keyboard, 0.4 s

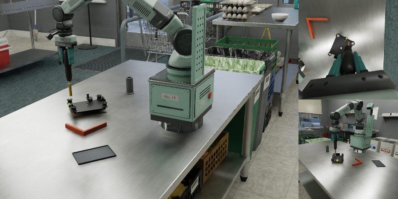R -393 455 1763, 0 100 0, -86 0 51, 34. Camera 713, -1 35 94, 100 2 0

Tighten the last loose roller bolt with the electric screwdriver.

> a10 f3 w32 q11 x10
